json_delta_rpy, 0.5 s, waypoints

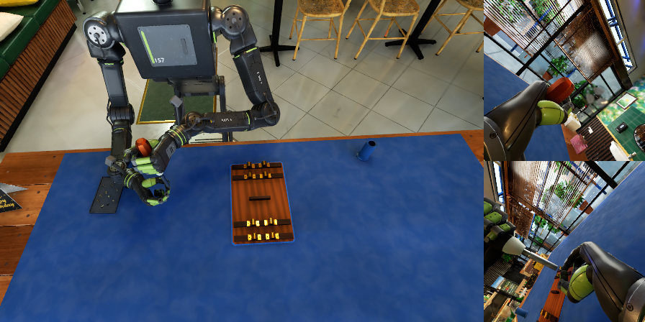R 512 -6 124, -8 99 7, 100 8 -1, 0, tips 18 39 106, 19 52 108, 6 45 64, -11 43 57, -22 41 51. L 516 -81 304, 27 -96 1, -95 -27 -18, 0, tips 35 -64 103, 20 -37 69, 5 -36 69, -9 -32 65, -22 -30 62. Base. Camera 860 225 824, -53 0 -85, 4 100 -2

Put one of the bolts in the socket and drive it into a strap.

{"right": {"position": {"x": -0.1, "y": -0.7, "z": 0.1}, "rotation": {"roll": -0.1, "pitch": -0.3, "yaw": 0.0}, "thumb": {"thumb_x": 0.5, "thumb_y": 3.7, "thumb_z": -1.9}, "index": {"index_x": 1.0, "index_y": -3.7, "index_z": -1.9}, "middle": {"middle_x": 0.0, "middle_y": -0.2, "middle_z": 0.2}, "ring": {"ring_x": 0.7, "ring_y": -0.5, "ring_z": 0.3}, "little": {"little_x": 0.4, "little_y": 0.0, "little_z": -0.2}}, "left": {"position": {"x": -0.8, "y": -0.1, "z": -3.6}, "rotation": {"roll": 0.4, "pitch": 0.1, "yaw": 0.2}, "thumb": {"thumb_x": -0.7, "thumb_y": -3.5, "thumb_z": -1.8}, "index": {"index_x": 0.9, "index_y": -10.0, "index_z": -11.0}, "middle": {"middle_x": -0.3, "middle_y": -9.1, "middle_z": -12.7}, "ring": {"ring_x": -0.4, "ring_y": -11.1, "ring_z": -14.0}, "little": {"little_x": 0.0, "little_y": -10.9, "little_z": -16.1}}, "base": {"forward": 0.0, "left": 0.1, "turn_left": 0.0}}
